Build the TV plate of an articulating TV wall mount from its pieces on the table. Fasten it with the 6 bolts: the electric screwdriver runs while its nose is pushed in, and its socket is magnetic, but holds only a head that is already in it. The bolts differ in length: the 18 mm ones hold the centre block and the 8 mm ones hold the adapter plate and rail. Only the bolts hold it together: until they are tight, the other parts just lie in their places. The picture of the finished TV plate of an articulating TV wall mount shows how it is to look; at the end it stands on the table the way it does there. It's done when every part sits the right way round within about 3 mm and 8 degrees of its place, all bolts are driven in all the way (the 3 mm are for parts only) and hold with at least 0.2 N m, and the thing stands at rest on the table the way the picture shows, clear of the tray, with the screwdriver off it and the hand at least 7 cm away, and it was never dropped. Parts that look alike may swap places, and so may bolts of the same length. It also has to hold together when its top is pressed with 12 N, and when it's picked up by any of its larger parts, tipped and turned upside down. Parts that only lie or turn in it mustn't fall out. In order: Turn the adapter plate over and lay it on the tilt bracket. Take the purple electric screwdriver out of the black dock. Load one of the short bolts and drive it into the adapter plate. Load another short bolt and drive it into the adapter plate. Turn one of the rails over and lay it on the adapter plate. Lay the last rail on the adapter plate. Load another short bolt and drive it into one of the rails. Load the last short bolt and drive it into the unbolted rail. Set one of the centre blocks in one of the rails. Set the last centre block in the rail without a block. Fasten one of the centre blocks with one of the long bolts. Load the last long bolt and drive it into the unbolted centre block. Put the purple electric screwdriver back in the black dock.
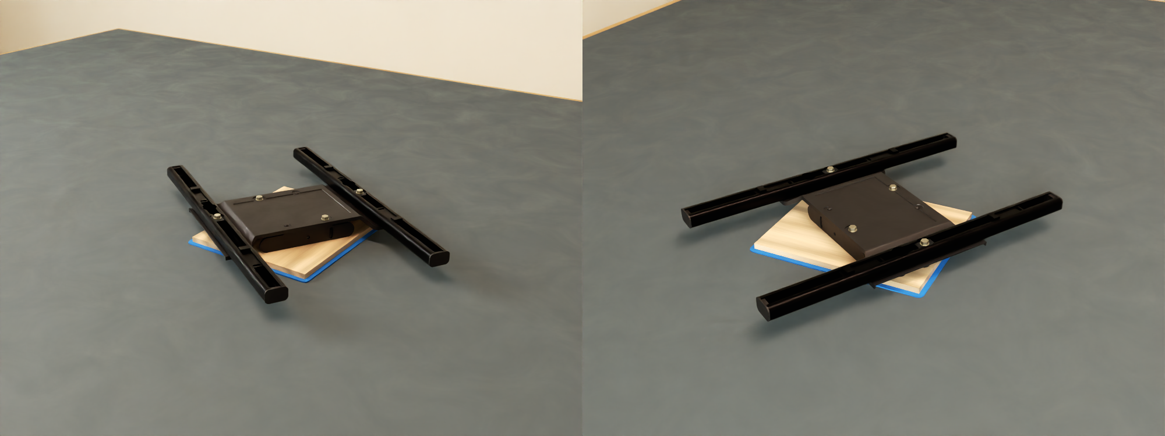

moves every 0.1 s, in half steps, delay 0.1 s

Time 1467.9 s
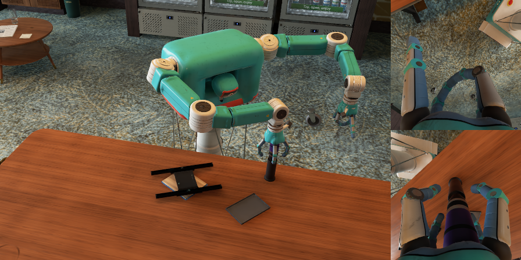C535 R585758567504600498492498400075t500456623i544500623m500544623r456500623e511703554 L671756615500600500402500478000t500503610i583500619m500496610r424500622e669690686

hold
hold
hold
hold
hold
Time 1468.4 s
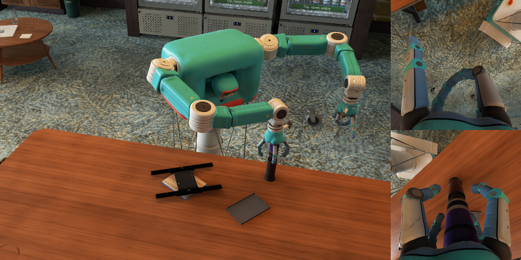C535 R585758567504600498492498400076t500456623i544500623m500544623r456500623e511703554 L671756615500600500402500478000t500503610i583500619m500496610r424500622e669690686

R499494502
R499478502
R501458503
R501438503
R499424502
